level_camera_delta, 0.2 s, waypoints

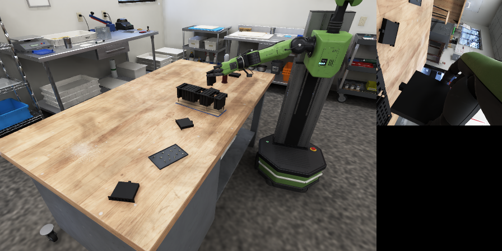R 130 375 1109, -78 36 50, -56 -5 -83, 49, tips 15 3 124, 15 89 125, 6 45 63, -10 43 56. Base. Camera 606, 0 54 84, 100 0 0

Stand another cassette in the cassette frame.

R505523508500503499485t501532497i502470497m500500500r500499500
